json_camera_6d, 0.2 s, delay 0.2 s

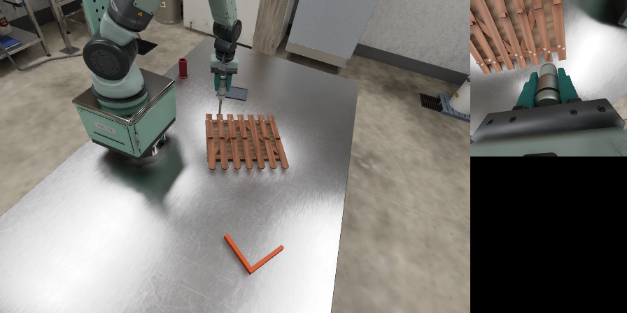R -51 -271 1005, -12 64 76, -99 0 -15, 33. Camera 773, 12 -65 -75
{"arm": {"position": [-0.051, -0.271, 1.005], "rotation": [0.102, 0.770, -0.630, -0.988, 0.004, -0.155], "gripper": 0.033}}

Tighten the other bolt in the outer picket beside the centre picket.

{"arm": {"position": [-0.055, -0.256, 1.014], "rotation": [0.102, 0.770, -0.630, -0.988, 0.004, -0.155], "gripper": 0.023}}
